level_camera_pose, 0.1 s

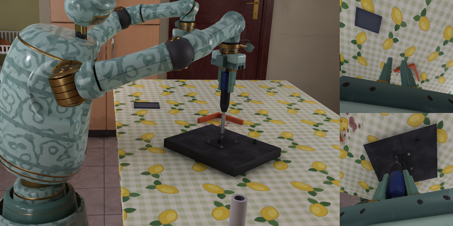R 205 398 1526, 0 100 0, 68 0 -74, 31. L 80 386 1949, 0 100 0, 98 0 18, 20. Base. Camera 617, 1 31 95, 100 -4 0
R551600632500600500568500426031 L520597737500600500598500518020 B500500500

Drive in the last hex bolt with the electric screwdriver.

R552600632500600500568500427021
